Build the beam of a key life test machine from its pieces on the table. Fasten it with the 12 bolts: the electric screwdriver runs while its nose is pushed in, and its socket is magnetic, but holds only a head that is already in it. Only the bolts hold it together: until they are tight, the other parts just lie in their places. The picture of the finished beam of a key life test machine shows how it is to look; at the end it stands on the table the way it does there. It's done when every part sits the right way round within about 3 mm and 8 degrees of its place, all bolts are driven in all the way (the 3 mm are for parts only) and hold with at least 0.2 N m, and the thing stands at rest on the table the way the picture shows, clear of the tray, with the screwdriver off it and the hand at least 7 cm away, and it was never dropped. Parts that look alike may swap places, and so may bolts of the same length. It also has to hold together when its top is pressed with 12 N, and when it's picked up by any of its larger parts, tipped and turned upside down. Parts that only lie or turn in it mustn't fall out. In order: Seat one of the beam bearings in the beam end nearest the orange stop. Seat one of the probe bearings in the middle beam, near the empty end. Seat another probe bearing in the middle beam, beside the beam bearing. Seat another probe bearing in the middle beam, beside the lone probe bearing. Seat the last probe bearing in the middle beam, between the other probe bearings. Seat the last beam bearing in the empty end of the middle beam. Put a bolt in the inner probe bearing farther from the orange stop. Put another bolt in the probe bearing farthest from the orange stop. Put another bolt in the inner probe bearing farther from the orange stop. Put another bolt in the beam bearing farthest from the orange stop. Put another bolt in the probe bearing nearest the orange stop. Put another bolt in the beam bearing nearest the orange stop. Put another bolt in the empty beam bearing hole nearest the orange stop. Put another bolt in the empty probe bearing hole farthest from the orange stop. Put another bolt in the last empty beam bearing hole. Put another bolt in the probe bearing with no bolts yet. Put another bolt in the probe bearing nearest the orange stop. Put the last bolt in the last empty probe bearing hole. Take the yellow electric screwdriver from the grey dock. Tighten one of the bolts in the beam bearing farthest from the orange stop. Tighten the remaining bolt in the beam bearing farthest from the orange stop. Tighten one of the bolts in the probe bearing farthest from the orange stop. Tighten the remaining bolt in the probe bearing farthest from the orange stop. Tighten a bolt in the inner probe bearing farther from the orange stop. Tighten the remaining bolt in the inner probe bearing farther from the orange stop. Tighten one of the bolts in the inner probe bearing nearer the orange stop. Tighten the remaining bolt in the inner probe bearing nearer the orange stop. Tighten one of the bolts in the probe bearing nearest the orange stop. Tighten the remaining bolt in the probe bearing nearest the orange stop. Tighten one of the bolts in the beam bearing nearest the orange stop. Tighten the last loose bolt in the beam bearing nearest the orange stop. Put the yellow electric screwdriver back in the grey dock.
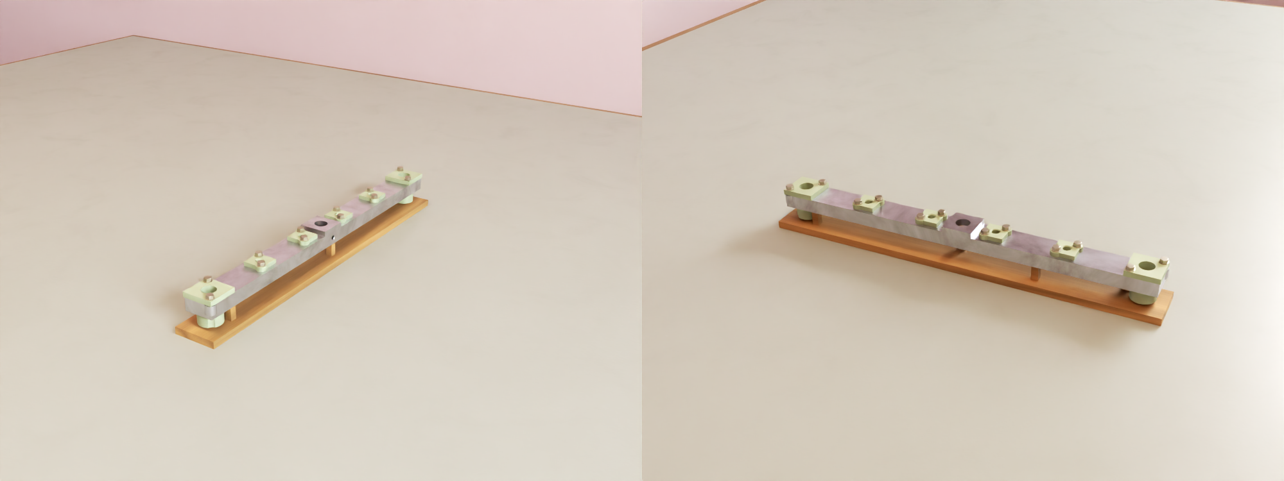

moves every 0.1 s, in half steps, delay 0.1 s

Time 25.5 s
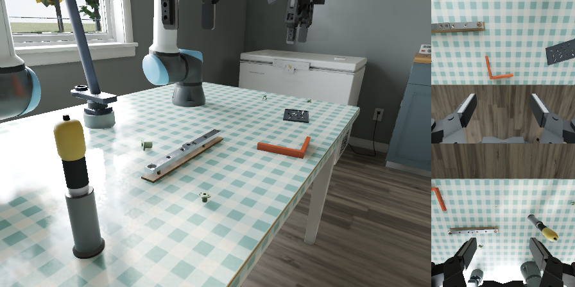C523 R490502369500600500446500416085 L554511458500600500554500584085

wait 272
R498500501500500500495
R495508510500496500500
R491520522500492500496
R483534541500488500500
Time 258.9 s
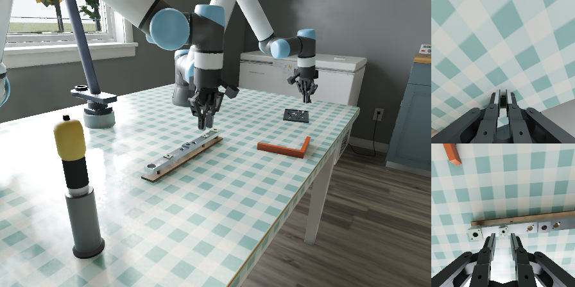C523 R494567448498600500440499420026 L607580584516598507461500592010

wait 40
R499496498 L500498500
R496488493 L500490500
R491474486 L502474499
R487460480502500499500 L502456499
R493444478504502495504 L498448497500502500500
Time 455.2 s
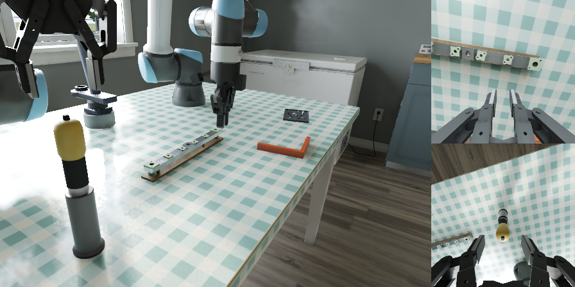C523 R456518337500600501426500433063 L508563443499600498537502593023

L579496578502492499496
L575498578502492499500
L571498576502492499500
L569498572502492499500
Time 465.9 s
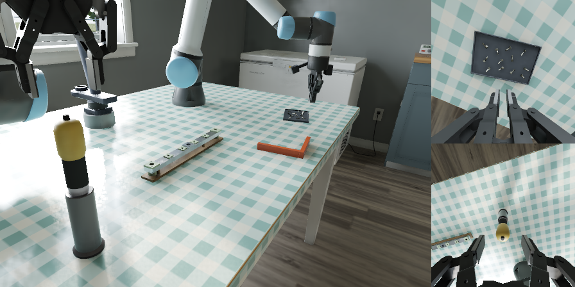C523 R456518337500600501426500433063 L595565528500600500505500600012

L489506505501500521500
L482514509503500538500
L475518513504502554500
L472522515504502566500
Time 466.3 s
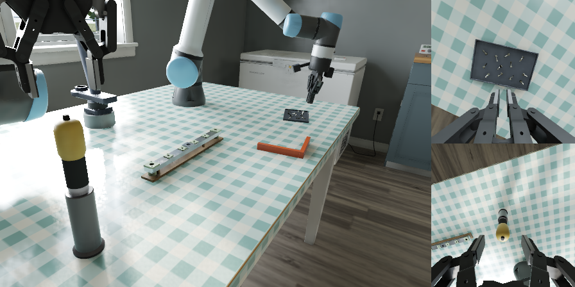C523 R456518337500600501426500433063 L593567529485599501505500600012

L474520514504500571500
L474522514504500573500
L472520513503502569500
L479520511504502554500
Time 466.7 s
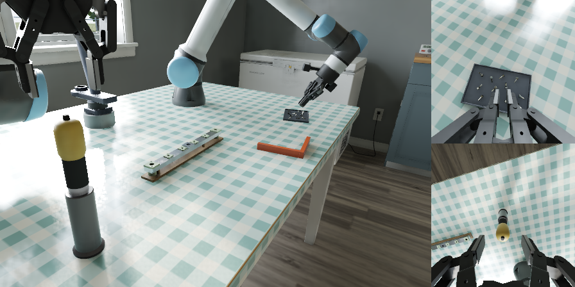C523 R456518337500600500426500433063 L587571533439579504506500600012

L486520509503500538500
L492516505501500521500
hold
L500502500499500503500
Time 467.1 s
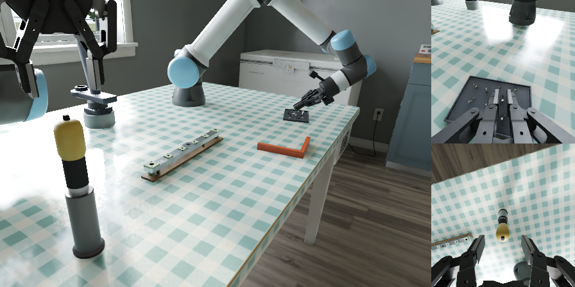C523 R456518337500600501426500433063 L583576535419558506507500600012

hold
hold
hold
hold
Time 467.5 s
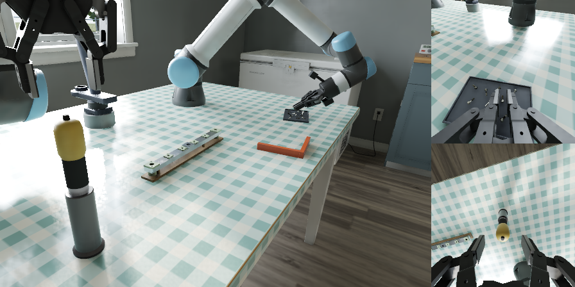C523 R456518337500600501426500433063 L583576535418557505507500600012

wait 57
L499506498
L499510498
L500510500
L501508502
L500508500
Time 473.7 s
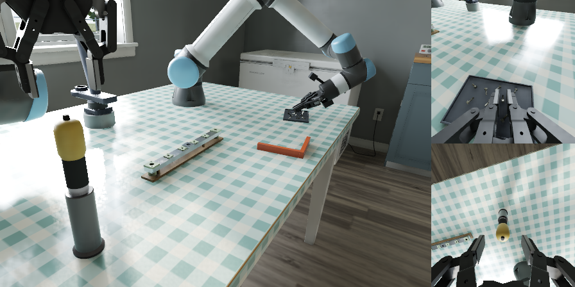C523 R456518337500600501426500433063 L583577534418557505507500600012

L500506500
L500506500
L500506500
L497506499
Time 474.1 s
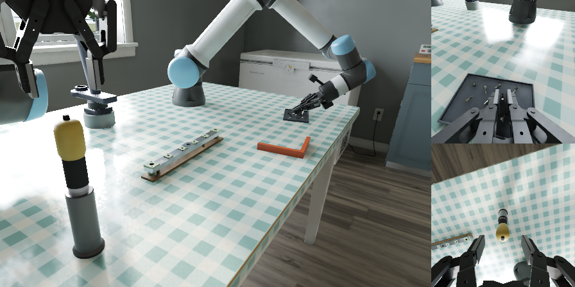C523 R456518337500600501426500433063 L583579535418557505507500600012

L500500500
hold
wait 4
L497500499500500500488
hold
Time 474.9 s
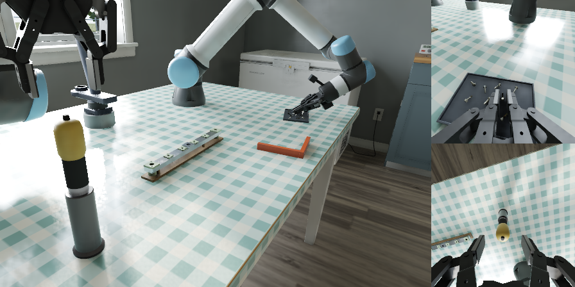C523 R456518337500600501426500433063 L583579535418557506507500600011

hold
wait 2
L500496500
L499492498
L500486500
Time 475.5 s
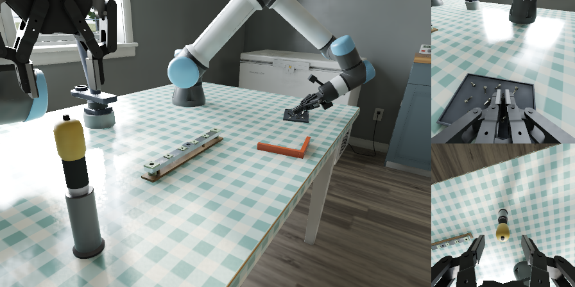C523 R456518337500600501426500433063 L583579534418557505507500600006

L498484501
L500488500
hold
hold
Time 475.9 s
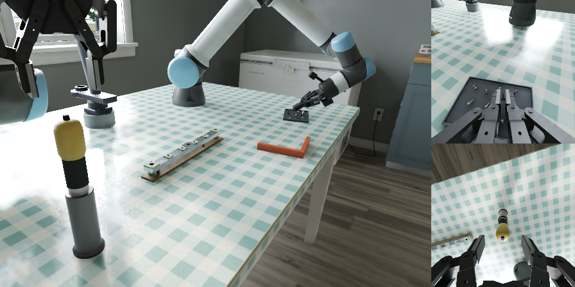C523 R456518337500600501426500433063 L583576534418558505507500600006

hold
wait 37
L500494500
L499486498
L495472492
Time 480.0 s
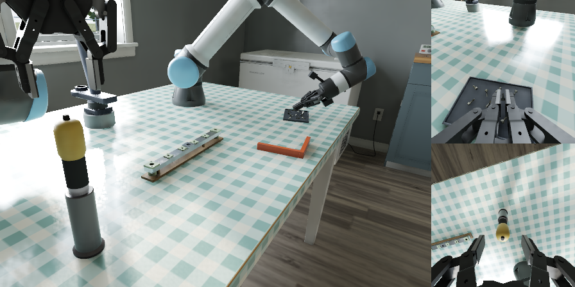C523 R456518337500600501426500433063 L583576534418557506507500600006

L487460482497504499500
L476460470489512497500
L465470459479522497500
L452482445471532495500
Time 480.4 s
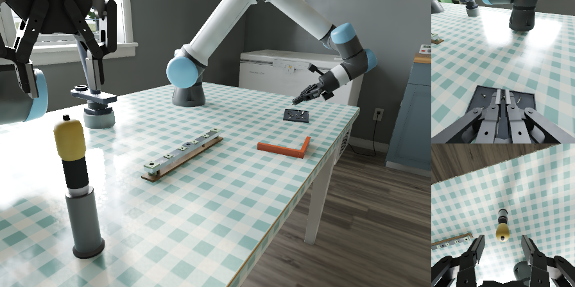C523 R456518337500600501426500433063 L580568530419559507511504599006

L440490431462540493500
L434496426458546493500
L434498428456546494500
L433496427457548496500
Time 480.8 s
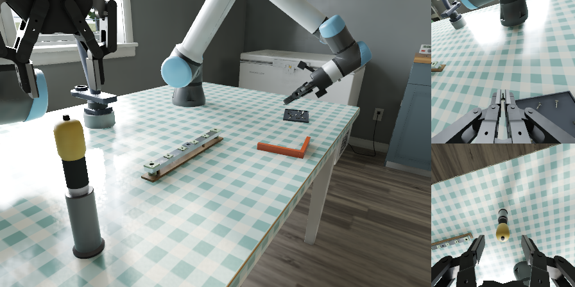C523 R456518337500600501426500433063 L567566516425565514540529587006

L432494422457548496500
L431494420457550496500
L431496420458550498500
L432498422458552498500
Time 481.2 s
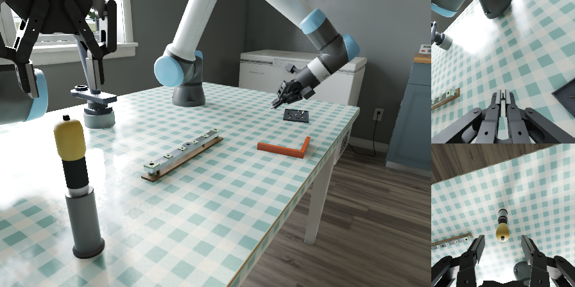C523 R456518337500600501426500433063 L552565499433572519569550553006

L435498427460552499500
L433496424459552502500
L434496421459554502500
L432496422461554501500
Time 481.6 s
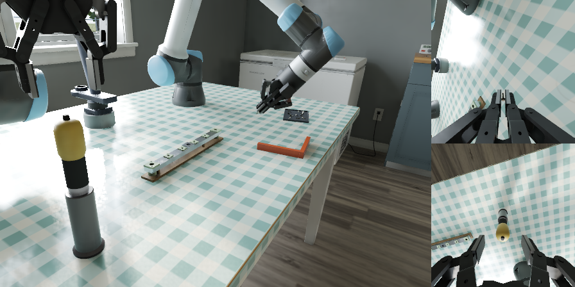C523 R456518337500600501426500433063 L537564482441578522580559504006

L432496425462554503500
L433496424462556503500
L435496427463556505500
L434494426463556505500
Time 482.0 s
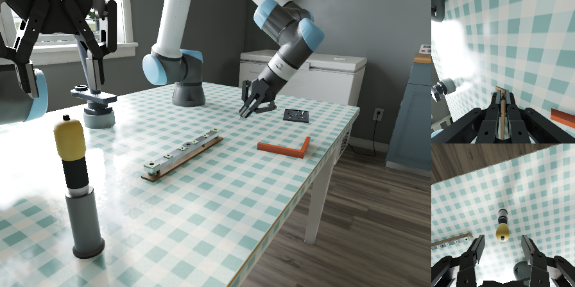C523 R456518337500600501426500433063 L520563463451584522567553447006

L432494425463558505500
L432492425464560506500
L432492425464560506500
L432494425464560506500
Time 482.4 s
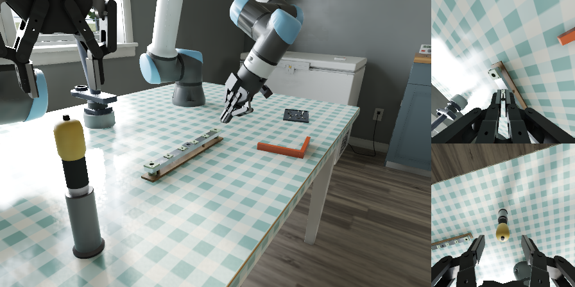C523 R456518337500600500426500433063 L506562448456588520536538415006

L432496422465560508500
L435500423467558507500
L440502427468556506500
L452510443473546505500
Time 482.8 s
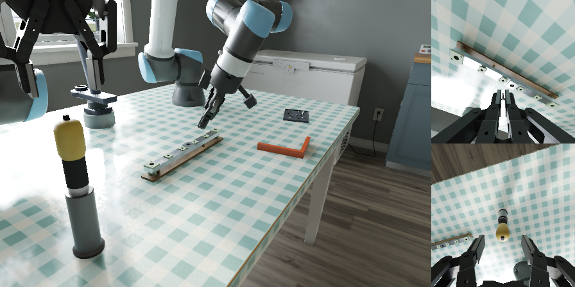C523 R456518337500600500426500433063 L491561431461590516490514401006

L468520461482532504500
L483526477489516502500
R500500500 L495530489496506500500
L501528497
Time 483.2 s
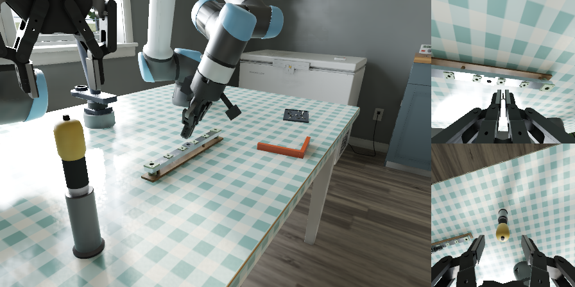C523 R456518337500600501426500433063 L483565422462592514465499407006

L503522501
L503514501500498500500
hold
hold
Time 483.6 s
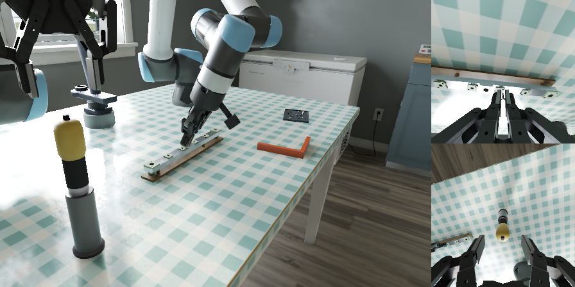C523 R456518337500600501426500433063 L483570422462592513464499407006

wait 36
L500502500
L500508500
L499510503
L499506503
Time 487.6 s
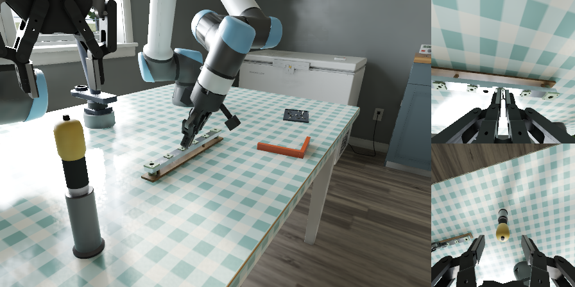C523 R456518337500600501426500433063 L483571421462592513464499407006

L500504500
L500504500
L498506501
L498506501
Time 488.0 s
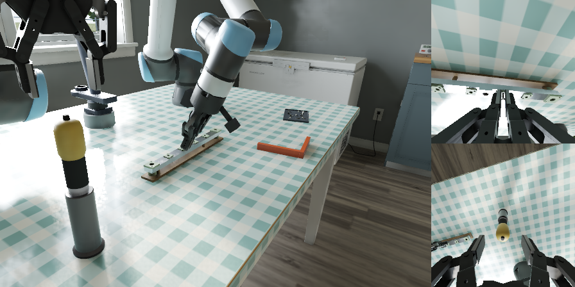C523 R456518337500600501426500433063 L483572422462592513464498407006

L500500500
hold
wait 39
L499500498
L499502498
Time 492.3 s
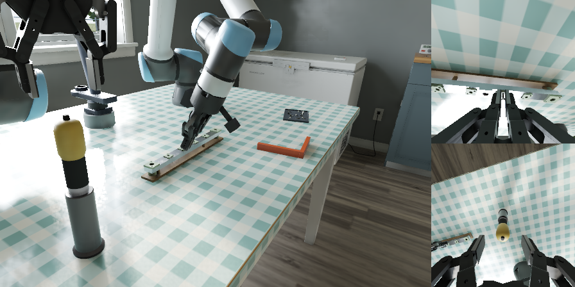C523 R456518337500600501426500433063 L483572422462592513464499407006

L500502500
hold
L501500502
hold
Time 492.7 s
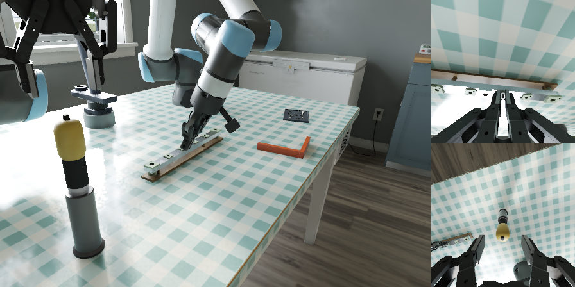C523 R456518337500600501426500433063 L483572422462592513464499407006

L498500501
L499498498
hold
L500502500
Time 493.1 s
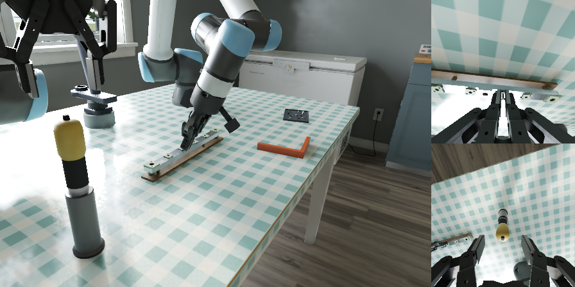C523 R456518337500600501426500433063 L483572421462592513464499407006

L501504502
L502506499
hold
L497504499
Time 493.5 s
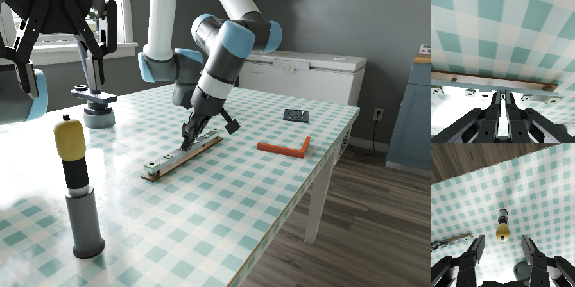C523 R456518337500600501426500433063 L483573421462592513464499407006

L498504501
L500506500
hold
L500506500
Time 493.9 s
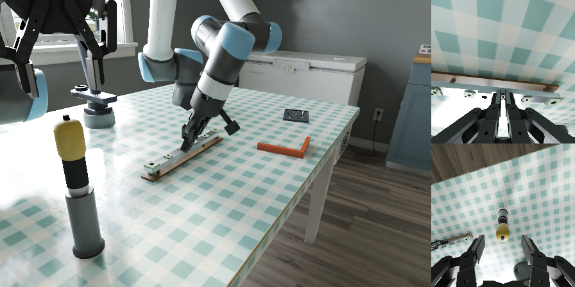C523 R456518337500600501426500433063 L483573421462591513464499407006

hold
L500500500
hold
hold
hold
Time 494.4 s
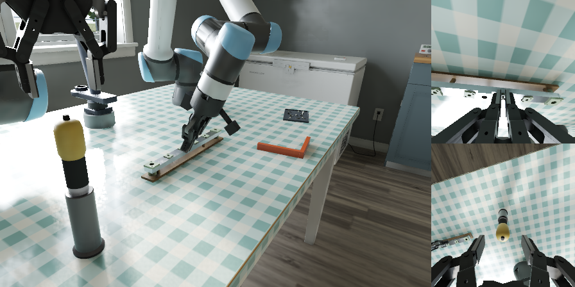C523 R456518337500600501426500433063 L483573421462592513464499407006

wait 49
L498500501
hold
L499502503
L498504504
hold
L497504502
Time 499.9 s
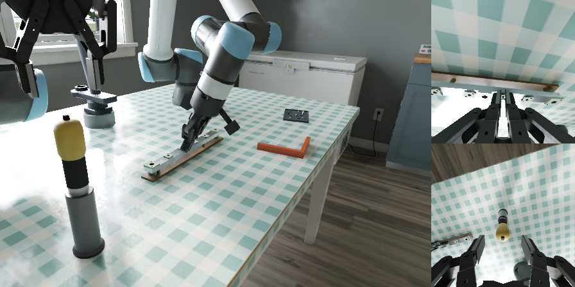C523 R456518337500600501426500433063 L483573422462592513465498407006

L498504501
L500502500
hold
L501502502
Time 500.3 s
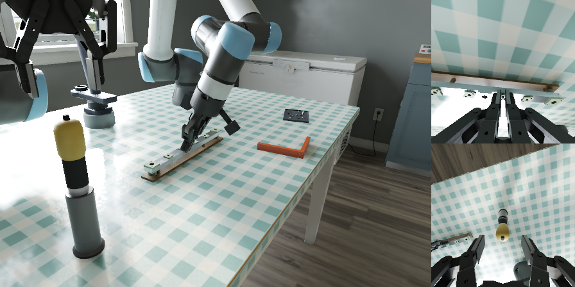C523 R456518337500600501426500433063 L483573421462592513464498407006

L500502504
hold
hold
L499502503
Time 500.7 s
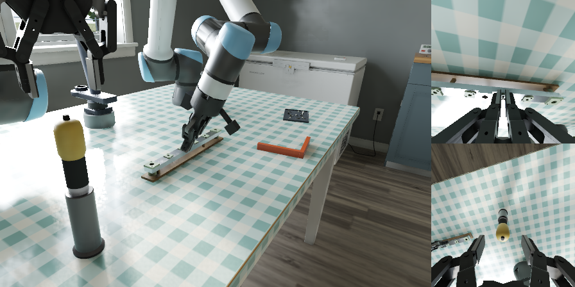C523 R456518337500600501426500433063 L483573422462592513465498407006

hold
L500500500502500499515
L500500500502500499505
hold
hold
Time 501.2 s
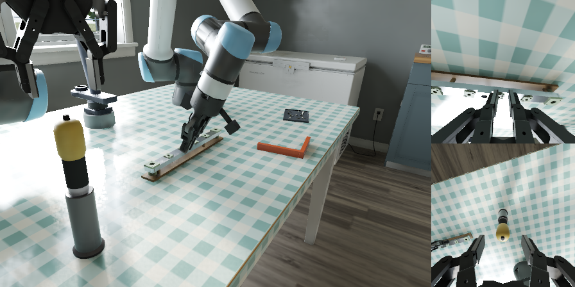C523 R456518337500600501426500433063 L483573422462592513465499406010

hold
L500498500
L500490500
L500478500
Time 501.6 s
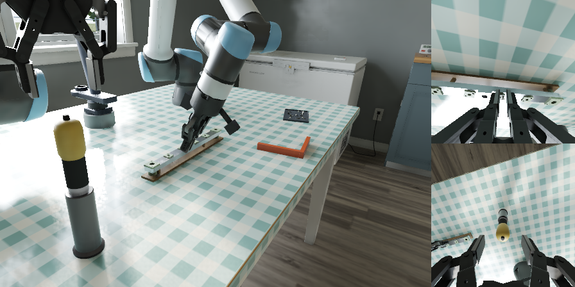C523 R456518337500600501426500433063 L483573422462592513465499406011

L502468503
L511466514505494497500
L528470530510484494500
L548484550519474488500
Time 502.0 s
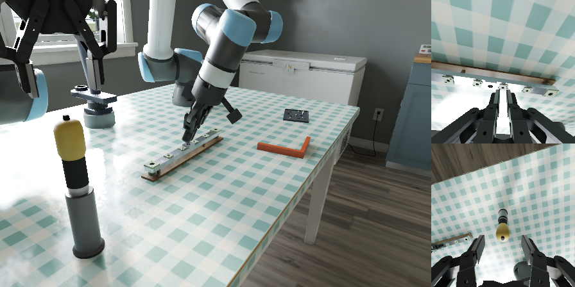C523 R456518337500600501426500433063 L485566424463592514468502405011

L565496566525466484500
L572502573526462481500
L574504576528462480500
L573502575529460479500
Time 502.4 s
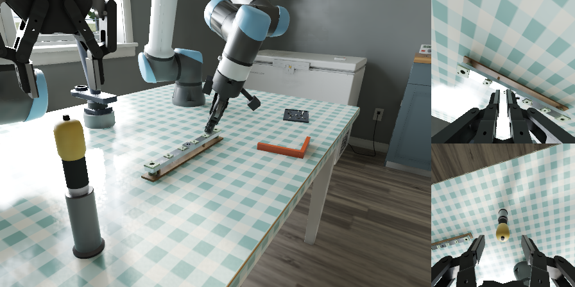C523 R456518337500600501426500433063 L499565439470593521495521402011

L571502571529460479500
L572500573531460478500
L572502577531460478500
L571502576529460479500
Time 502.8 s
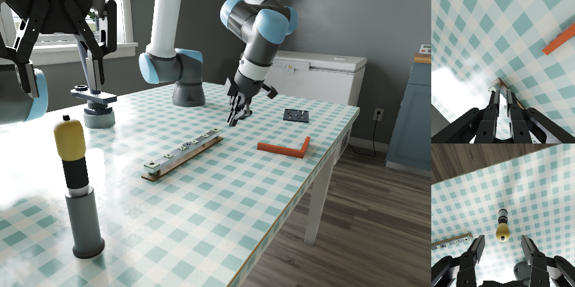C523 R456518337500600501426500433063 L515565455475591533530540413011

L573502575529460479500
L578502571531460478500
L578500571530460481500
L574498576529460479500
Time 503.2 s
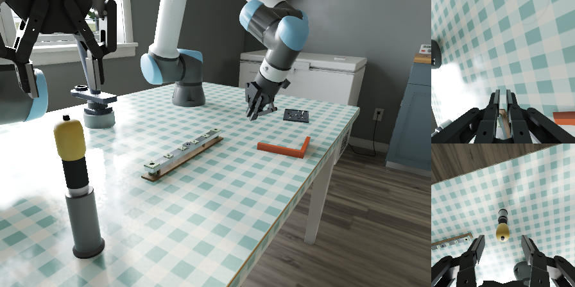C523 R456518337500600501426500433063 L534566474476585546563550441011

L572496580531460478500
L572498580531460478500
L571500576529462479500
L572502573530460481500
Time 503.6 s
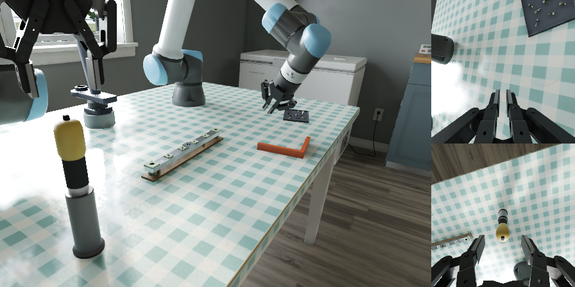C523 R456518337500600501426500433063 L549565491473578556584547475011

L571502571530460481500
L572502570529460479500
L574502572529460479500
L575502574530460481500
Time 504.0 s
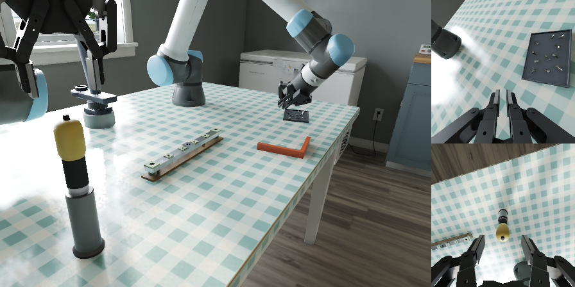C523 R456518337500600501426500433063 L563565505466571562592537508011

L575500574532460480500
L569500572529460479500
L566502574528462480500
L561504568527464483500
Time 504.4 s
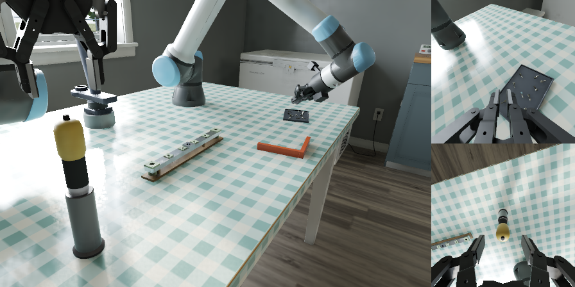C523 R456518337500600501426500433063 L579565521456563564588518543011

L554512556525468484500
L541524538517478489500
L525532522510488494500
L514536510
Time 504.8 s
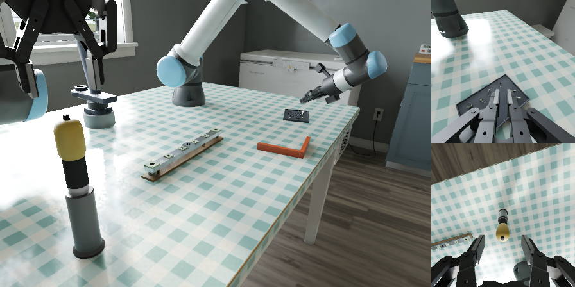C523 R456518337500600501426500433063 L590570532448558563577500563011

L507534503
L500522500
L499512498
hold
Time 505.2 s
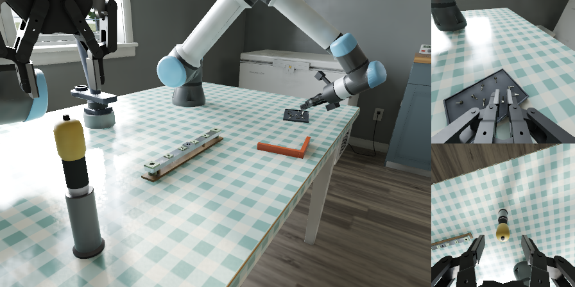C523 R456518337500600501426500433063 L590575533448557564577500563011

L500502500
hold
hold
hold
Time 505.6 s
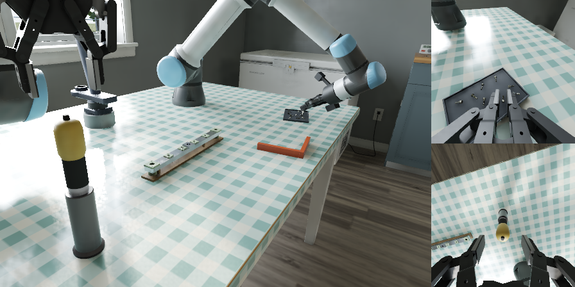C523 R456518337500600501426500433063 L590575533449557564578500563011

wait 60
L500502500
L500506500
L500510500
L498512501
L498512501
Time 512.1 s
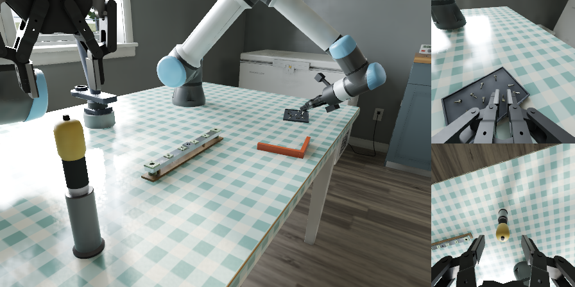C523 R456518337500600501426500433063 L590577533448557564578500563011

L500510500
L500508500
L500506500
L500506500
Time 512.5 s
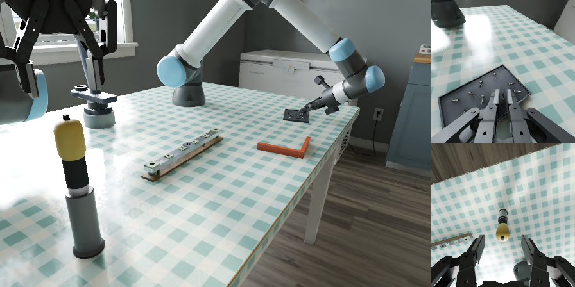C523 R456518337500600501426500433063 L590579533448557564578500563011

L500506500
L500500500
hold
hold
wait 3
